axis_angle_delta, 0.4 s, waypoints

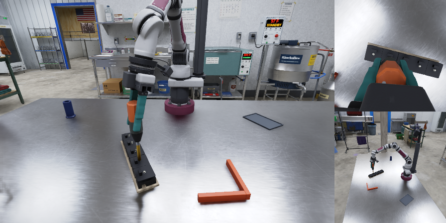R 498 -126 926, 14 -20 -97, -80 -60 1, 33. Camera 896 -5 1137, -91 -7 -40, -7 100 -1

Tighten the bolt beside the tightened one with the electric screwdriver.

position: 0.0 0.1 -0.4; rotation: 0.03 -0.99 -0.10 0.1; gripper: 0.0
